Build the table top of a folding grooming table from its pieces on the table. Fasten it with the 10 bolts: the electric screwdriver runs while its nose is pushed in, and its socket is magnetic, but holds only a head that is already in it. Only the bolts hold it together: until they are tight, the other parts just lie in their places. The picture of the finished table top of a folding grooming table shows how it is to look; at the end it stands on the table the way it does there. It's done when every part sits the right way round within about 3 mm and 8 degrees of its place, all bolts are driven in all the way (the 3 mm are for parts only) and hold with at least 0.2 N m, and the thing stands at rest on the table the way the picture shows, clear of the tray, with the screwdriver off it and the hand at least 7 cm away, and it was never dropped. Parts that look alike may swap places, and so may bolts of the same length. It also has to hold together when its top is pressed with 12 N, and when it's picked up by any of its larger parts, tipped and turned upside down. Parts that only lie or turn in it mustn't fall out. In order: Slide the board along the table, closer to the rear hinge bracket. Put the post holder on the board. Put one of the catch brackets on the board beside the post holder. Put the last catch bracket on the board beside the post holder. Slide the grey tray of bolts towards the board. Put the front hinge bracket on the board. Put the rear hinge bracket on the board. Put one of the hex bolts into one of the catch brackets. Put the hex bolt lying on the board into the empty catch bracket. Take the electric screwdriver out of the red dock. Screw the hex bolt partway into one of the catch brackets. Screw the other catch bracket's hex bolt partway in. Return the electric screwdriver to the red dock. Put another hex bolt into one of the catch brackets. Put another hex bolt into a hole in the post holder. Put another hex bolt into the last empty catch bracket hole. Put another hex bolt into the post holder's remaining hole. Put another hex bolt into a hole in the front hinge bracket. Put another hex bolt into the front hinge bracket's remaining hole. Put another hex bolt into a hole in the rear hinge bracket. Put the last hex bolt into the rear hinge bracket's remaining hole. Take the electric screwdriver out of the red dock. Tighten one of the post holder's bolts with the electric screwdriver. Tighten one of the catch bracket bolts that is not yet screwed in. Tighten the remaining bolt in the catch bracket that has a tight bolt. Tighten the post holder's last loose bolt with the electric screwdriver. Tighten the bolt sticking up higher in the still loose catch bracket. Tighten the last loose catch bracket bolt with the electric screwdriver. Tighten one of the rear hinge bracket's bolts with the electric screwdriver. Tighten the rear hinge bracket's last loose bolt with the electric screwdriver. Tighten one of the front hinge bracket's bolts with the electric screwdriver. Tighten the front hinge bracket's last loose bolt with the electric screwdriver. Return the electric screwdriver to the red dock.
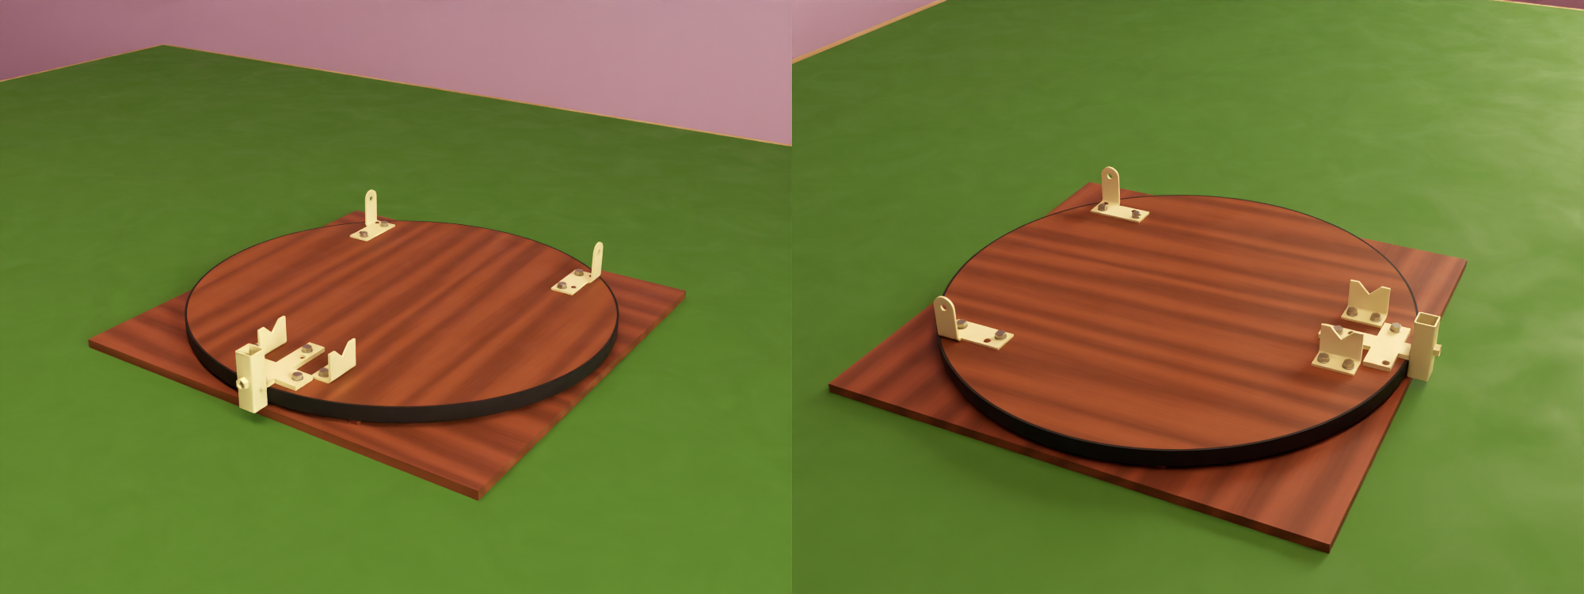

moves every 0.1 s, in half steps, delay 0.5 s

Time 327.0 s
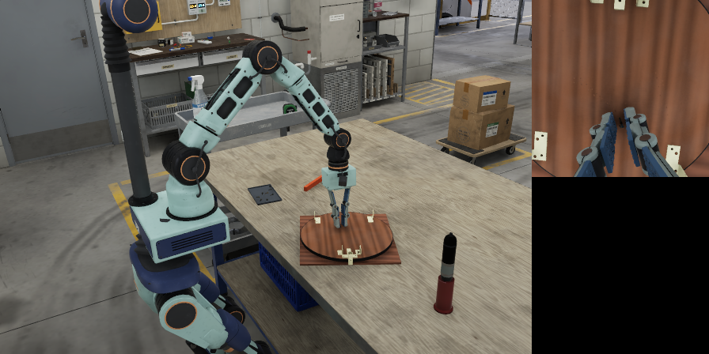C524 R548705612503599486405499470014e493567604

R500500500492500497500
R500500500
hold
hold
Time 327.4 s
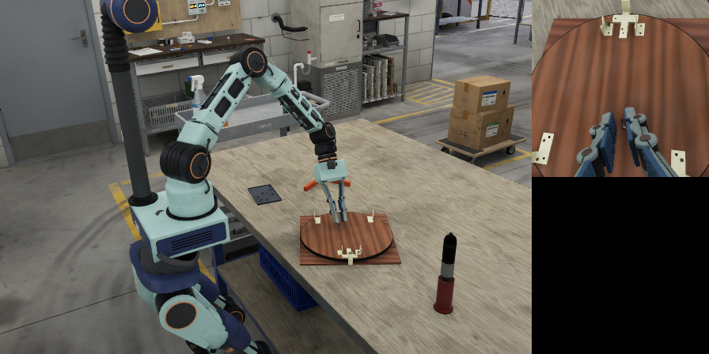C524 R548703614515584448404499471014e482577630

hold
hold
hold
hold
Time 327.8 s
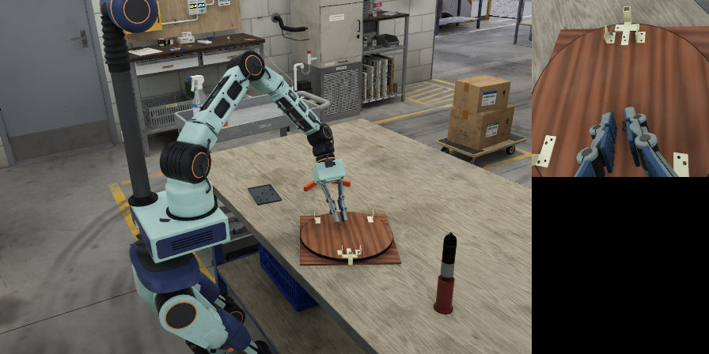C524 R548703613516581443404499472014e480581635

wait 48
R500502500492500497500
R500504502478500495500
R497508508459500489500
R499510510441502482500
R497516512439502482500
R497520508447500484500
R500516502467498490500
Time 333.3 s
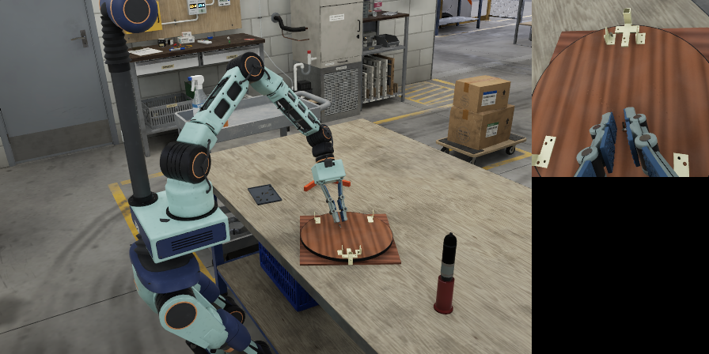C524 R548703614517578440404499472014e479582636

R500510502486498495500
hold
R500502498
hold
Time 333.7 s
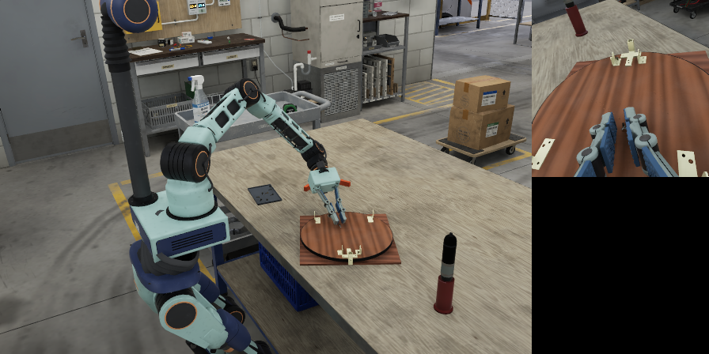C524 R548706615523547415404499473014e474606651

hold
hold
hold
hold
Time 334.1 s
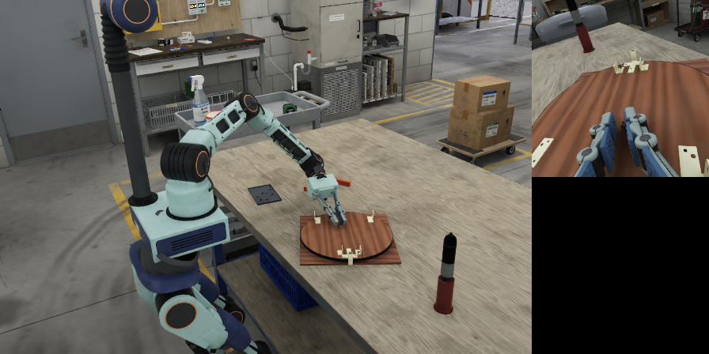C524 R548707616525537410404499473014e473618654

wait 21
R498500502
hold
hold
hold
hold
hold
hold
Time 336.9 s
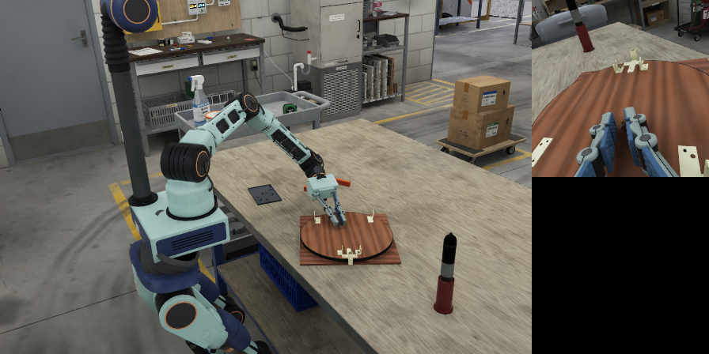C524 R547708616525537411404499473014e473618654

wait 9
R498500498
hold
hold
hold
hold
hold
hold
hold
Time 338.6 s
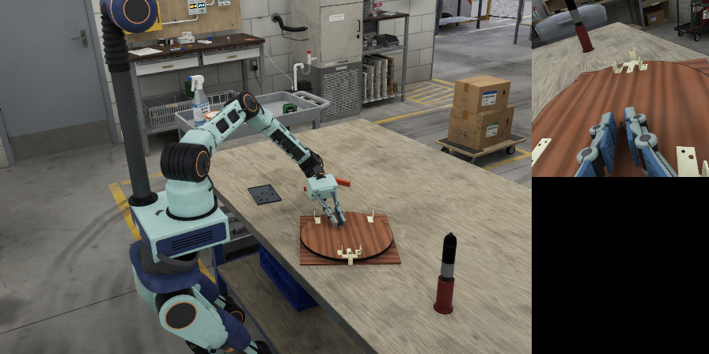C524 R547708615525537411404499473014e472618655

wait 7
R500500500500500500486
hold
hold
hold
hold
hold
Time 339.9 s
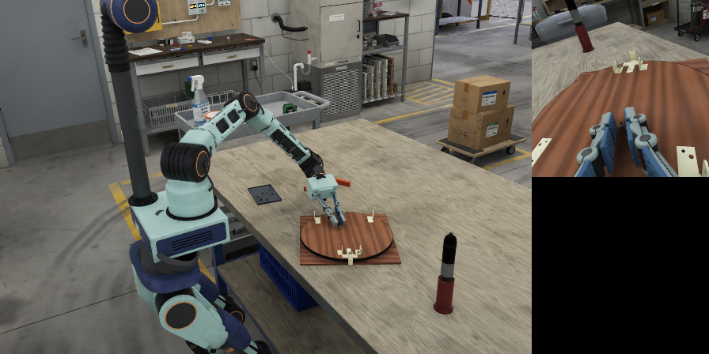C524 R547708615525537411404499473014e472618655

hold
hold
hold
hold
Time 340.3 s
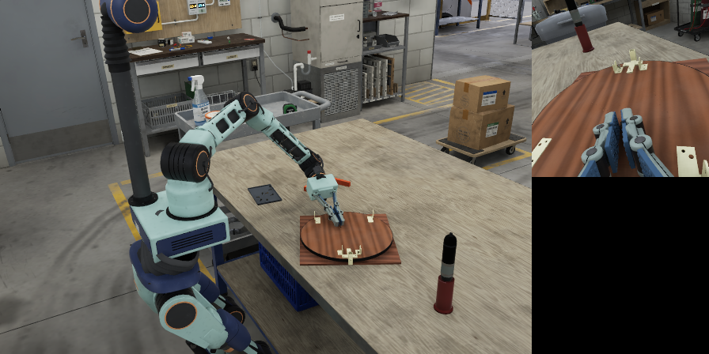C524 R547708615525537411404499473006e472618655

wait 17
R500496498502502498500
R498488494506504494500
R497482486517508487500e497452492
R492482469534516474500
R489484455547524463500
R487486449553532459500
R485488447555538461500
R486490445557542464500e482422471
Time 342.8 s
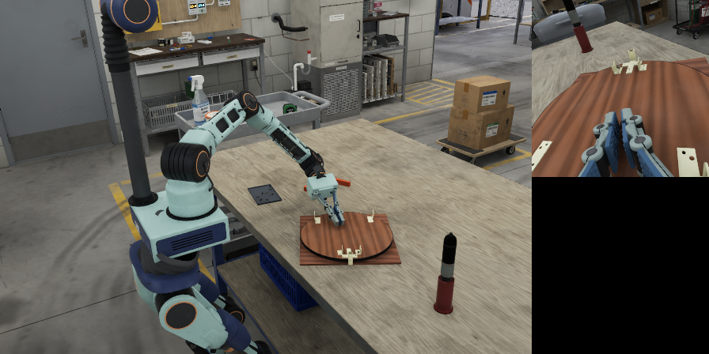C524 R547707615525539411403501474006e472616654

R487490447554544467500e479440477
R489490447554548469500
R490492443552550475500e524426437
R490494441551554479500
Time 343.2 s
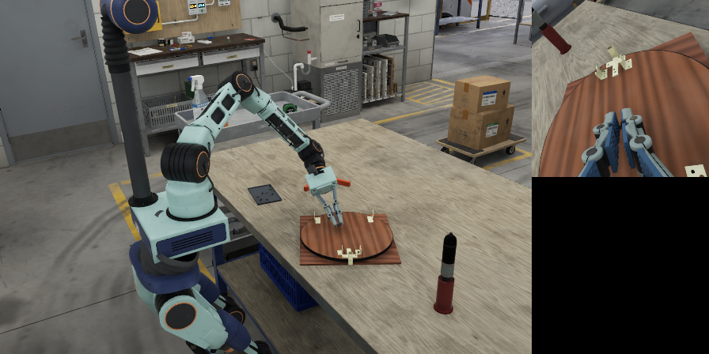C524 R545703607523559422405530495006e469598650

R490494443551556483500
R488494443551556489500
R488494443551558493500
R488494445546558497500
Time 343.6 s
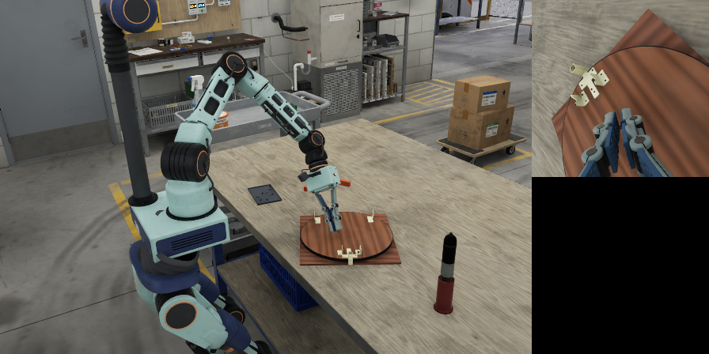C524 R542701595519582445421546541006e467581642

R489496453540550501500
R492496467530536502500
R497498480518522501500
hold
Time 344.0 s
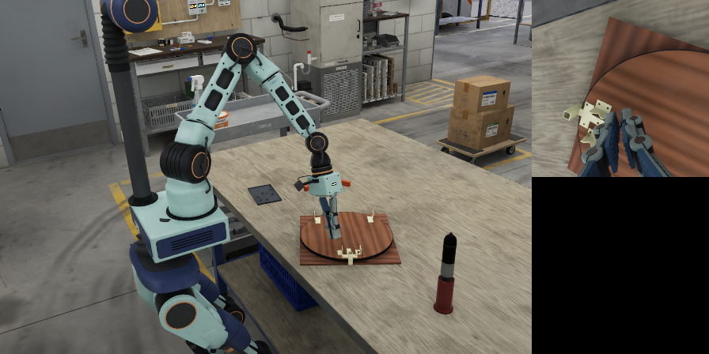C524 R540700583513595473454530583006e477564620

R500500498502502500500
hold
hold
hold
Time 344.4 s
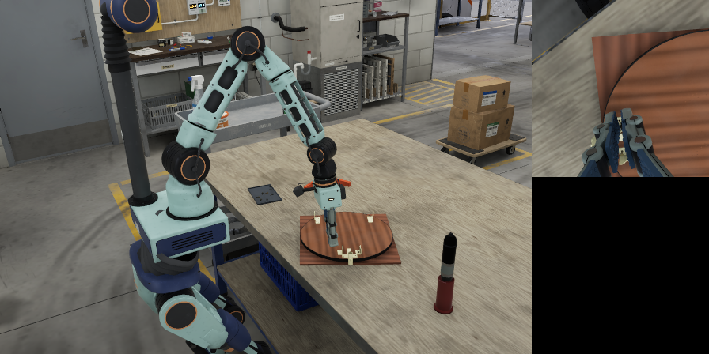C524 R538699573509600498488503599006e485557595

hold
hold
hold
hold
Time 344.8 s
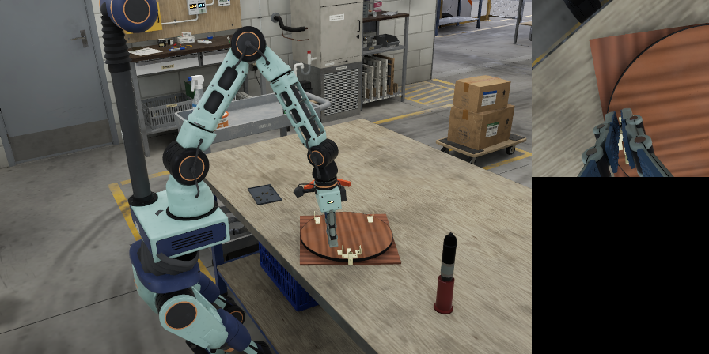C524 R538699572509600501492499600006e485556592

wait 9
R502502500
R506506500
R512510501
R514518501
R512522501
R508520501500500500500
R502516500
R500512500
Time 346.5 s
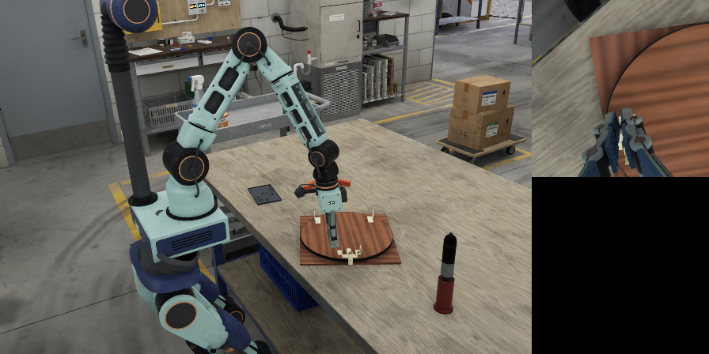C524 R539700572509600501492500600006e486557592

R500508500
R500506498
hold
R500506500
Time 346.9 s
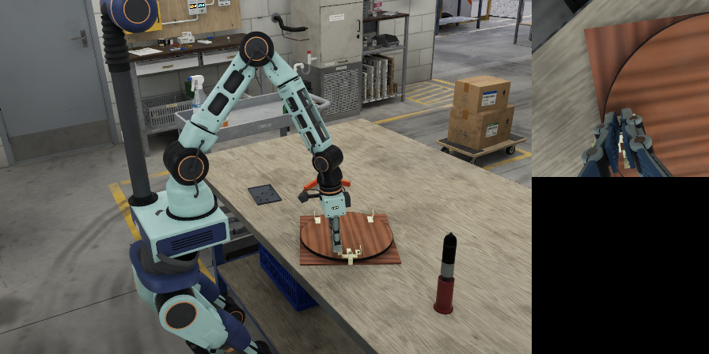C524 R541704572508600501492500600006e490560592

hold
hold
hold
hold
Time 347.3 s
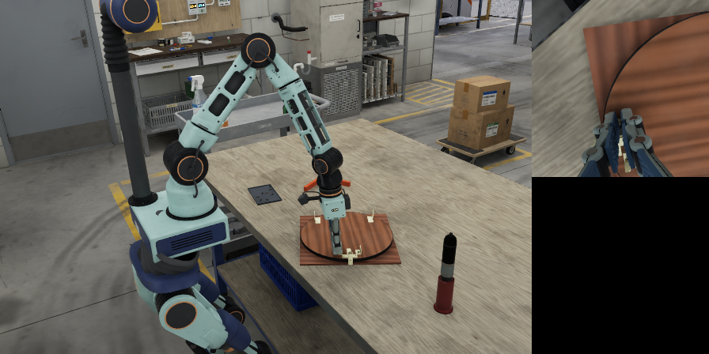C524 R541706572509600501492500600006e492561592

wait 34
R500502500
R500504500
R500504500
hold
R500502500500500500515
R500502500500500500507
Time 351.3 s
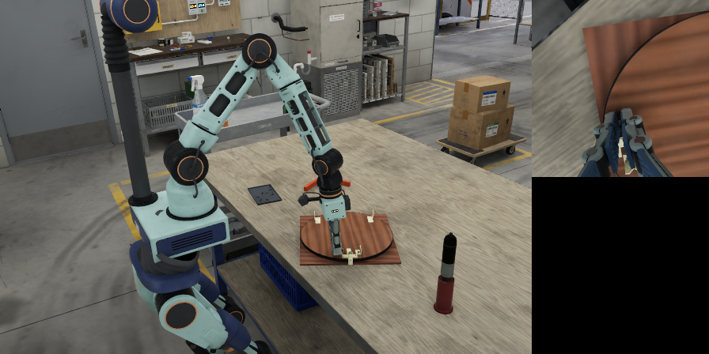C524 R541706572509600501492500600006e492561592

hold
hold
hold
R500498500
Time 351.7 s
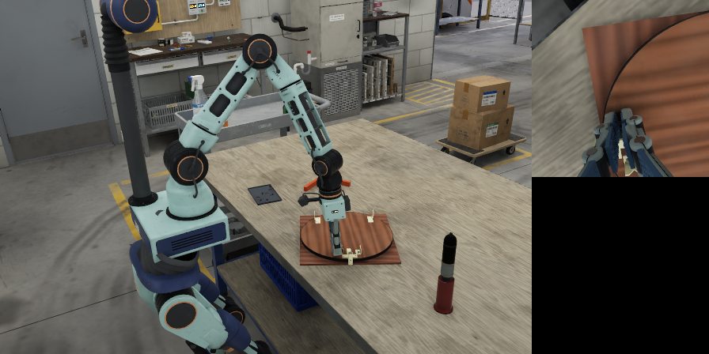C524 R541707572509600501492500600006e492561591

R500496500
R500488500
R500478500500500500540
R513468489496490502540
